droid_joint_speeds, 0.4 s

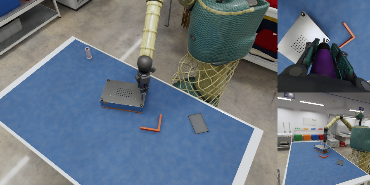R joints 134 -13 39 86 -27 -54 -120, 713 220 1025, 3 -3 -100, 10 99 -3, 35. Torso joints 641. Base. Camera 1094 976 2132, -25 -54 -81, -90 43 -1

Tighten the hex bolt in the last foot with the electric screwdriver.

[0.29, -0.05, -0.12, 0.40, 0.02, 0.23, 1.26, 0.78, -0.001, 0.000, 0.000, 0.000]
